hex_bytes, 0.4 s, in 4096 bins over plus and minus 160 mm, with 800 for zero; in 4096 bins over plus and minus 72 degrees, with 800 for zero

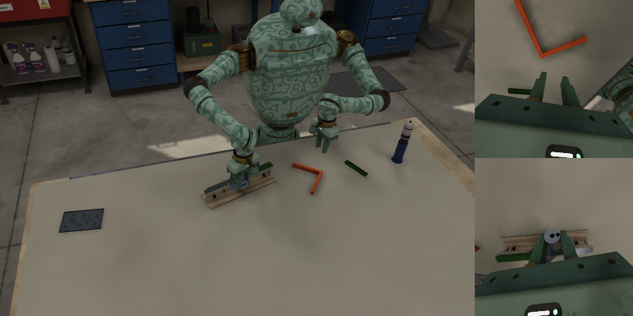R 20 1028 1017, 0 100 0, -79 0 -61, 27. L 342 1038 1234, 0 100 1, -51 -1 86, 29. Base. Camera 1159, 0 66 75, 100 0 0

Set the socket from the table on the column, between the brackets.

8027FC7FE800800800FEF8027FD805800800800BBD7FEADA802
